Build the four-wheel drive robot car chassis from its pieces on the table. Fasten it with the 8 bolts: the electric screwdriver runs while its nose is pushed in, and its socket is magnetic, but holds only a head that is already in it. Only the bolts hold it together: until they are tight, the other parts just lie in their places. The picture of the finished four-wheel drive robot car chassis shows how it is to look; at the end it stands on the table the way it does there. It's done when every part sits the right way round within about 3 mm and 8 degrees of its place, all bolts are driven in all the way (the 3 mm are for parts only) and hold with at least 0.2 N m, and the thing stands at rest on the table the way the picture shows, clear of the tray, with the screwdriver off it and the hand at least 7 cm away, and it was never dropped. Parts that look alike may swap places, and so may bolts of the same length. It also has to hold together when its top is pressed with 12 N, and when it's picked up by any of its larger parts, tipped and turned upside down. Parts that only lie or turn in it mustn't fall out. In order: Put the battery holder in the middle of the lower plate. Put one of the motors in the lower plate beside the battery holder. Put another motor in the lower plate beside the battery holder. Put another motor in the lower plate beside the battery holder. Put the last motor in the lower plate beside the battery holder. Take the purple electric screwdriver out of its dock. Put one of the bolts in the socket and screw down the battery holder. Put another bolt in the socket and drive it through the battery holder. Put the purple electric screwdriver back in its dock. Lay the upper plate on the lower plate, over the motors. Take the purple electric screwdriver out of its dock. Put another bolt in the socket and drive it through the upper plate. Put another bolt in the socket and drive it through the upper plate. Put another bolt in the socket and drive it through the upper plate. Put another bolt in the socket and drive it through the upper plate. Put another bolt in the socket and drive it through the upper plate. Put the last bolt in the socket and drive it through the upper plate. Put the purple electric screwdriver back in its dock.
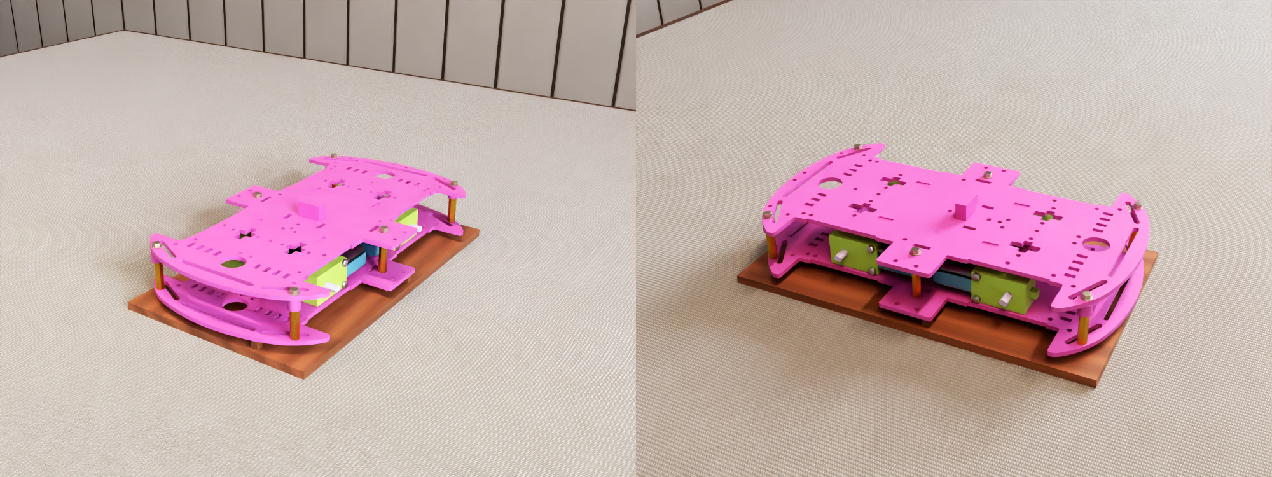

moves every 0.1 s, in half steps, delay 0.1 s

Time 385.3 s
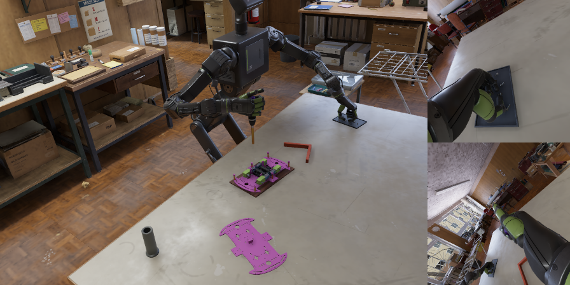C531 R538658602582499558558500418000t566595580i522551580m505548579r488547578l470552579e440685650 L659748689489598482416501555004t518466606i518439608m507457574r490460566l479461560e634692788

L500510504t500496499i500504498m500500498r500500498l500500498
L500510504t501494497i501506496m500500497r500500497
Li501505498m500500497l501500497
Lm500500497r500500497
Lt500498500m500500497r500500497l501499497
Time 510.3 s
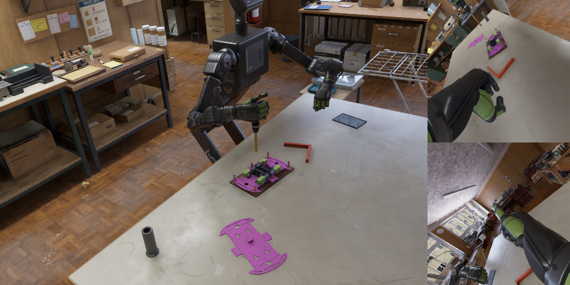C531 R540658586582496557557492418000t567595580i522547577m505543576r489540574l471544574e464703640 L615715665499600500565501576005t518467607i518439608m506456574r490460566l479461559e630692751

B498472500
R499496503 B498466500
B498462500
B497458500
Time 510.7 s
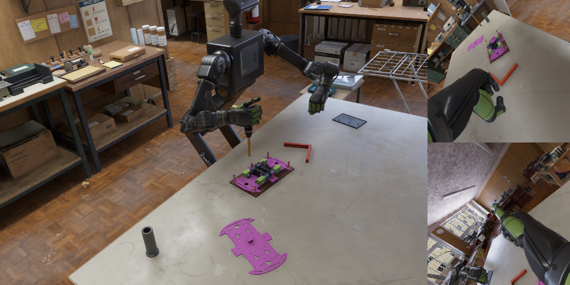C531 R532657578582496557557492418000t567595580i522547577m505543576r489540574l471544574e456703631 L606714656499600500565500576005t518467607i518439608m506456574r490460566l479461559e621692742

B497454500
B497450500
B497447500
B496444500
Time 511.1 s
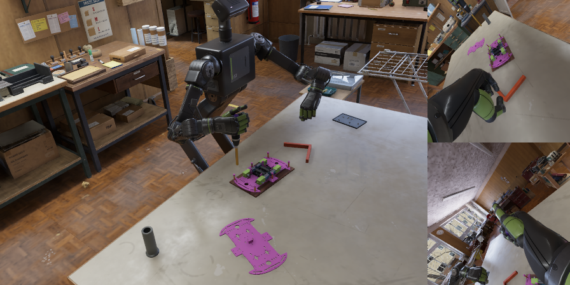C531 R518657563582495557557492418000t567595580i522547577m505543576r489540574l471544574e442703617 L592714641499600500565500576005t518467607i518439608m506456574r490460566l479461559e607692727

B496441500
B496440500
B496439500
B496438500
